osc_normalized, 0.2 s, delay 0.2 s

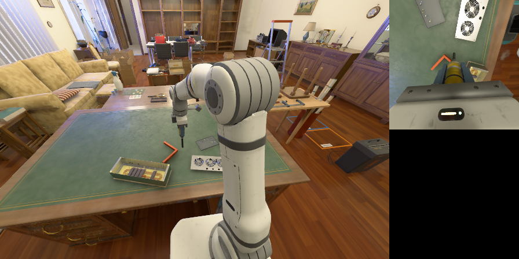R 530 145 235, 1 1 -100, -100 -9 -1, 33. Base. Camera 7 140 709, 74 -9 -66, -12 -99 0

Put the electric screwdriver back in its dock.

[0.049, -0.282, 0.023, 0.001, 0.004, -0.280, 1.00, 0.000, 0.000, 0.000]
